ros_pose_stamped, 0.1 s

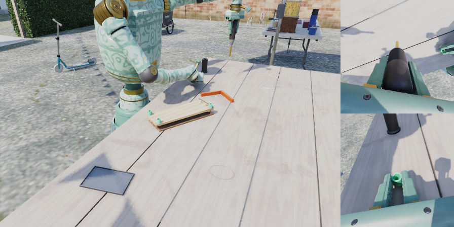R 326 231 25, -12 87 -47, 99 13 0, 18. L 476 419 293, 0 0 -100, -57 -82 0, 36. Base. Camera 808 -1164 577, -38 79 -48, 90 43 0
right_pose: {position: {x: 0.3260, y: 0.2311, z: 0.0250}, orientation: {x: -0.566, y: -0.645, z: -0.339, w: 0.387}}
right_gripper: {position: 0.0175}
left_pose: {position: {x: 0.4760, y: 0.4191, z: 0.2927}, orientation: {x: 0.954, y: -0.301, z: -0.002, w: 0.002}}
left_gripper: {position: 0.0358}
base: {forward: 0.0000, left: 0.0000, turn_left: 0.000}

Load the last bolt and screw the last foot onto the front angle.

right_pose: {position: {x: 0.3277, y: 0.2264, z: 0.0495}, orientation: {x: -0.565, y: -0.645, z: -0.339, w: 0.387}}
right_gripper: {position: 0.0148}
left_pose: {position: {x: 0.4751, y: 0.3809, z: 0.2991}, orientation: {x: 0.954, y: -0.301, z: -0.003, w: 0.001}}
left_gripper: {position: 0.0252}
base: {forward: 0.0000, left: 0.0002, turn_left: 0.000}
